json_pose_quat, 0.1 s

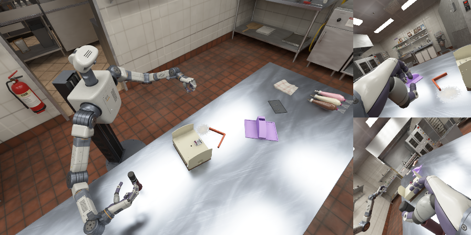R 362 -508 202, -1 100 -3, 100 1 4, 58, tips 16 10 124, 23 84 125, 6 83 125, -10 40 66, -21 39 60. L 658 200 227, 43 -51 -75, -68 36 -64, 3, tips 17 -34 107, 18 -60 108, 6 -43 74, -10 -40 66, -21 -39 59. Base. Camera 704 -792 1075, -12 65 -75, 99 11 -7
{"right": {"position": [0.362, -0.508, 0.202], "rotation": [0.485, -0.495, -0.519, -0.500], "gripper": 0.058, "thumb": [0.016, 0.010, 0.124], "index": [0.023, 0.084, 0.125], "middle": [0.006, 0.083, 0.125], "ring": [-0.010, 0.040, 0.066], "little": [-0.021, 0.039, 0.060]}, "left": {"position": [0.658, 0.200, 0.227], "rotation": [0.072, -0.446, 0.821, -0.348], "gripper": 0.003, "thumb": [0.017, -0.034, 0.107], "index": [0.018, -0.060, 0.108], "middle": [0.006, -0.043, 0.074], "ring": [-0.010, -0.040, 0.066], "little": [-0.021, -0.039, 0.059]}, "base": [0.000, 0.000, 0.000]}

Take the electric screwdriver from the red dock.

{"right": {"position": [0.359, -0.497, 0.184], "rotation": [0.490, -0.496, -0.512, -0.502], "middle": [0.006, 0.084, 0.125]}, "left": {"position": [0.658, 0.200, 0.228], "rotation": [0.073, -0.446, 0.821, -0.349], "thumb": [0.017, -0.033, 0.107]}}
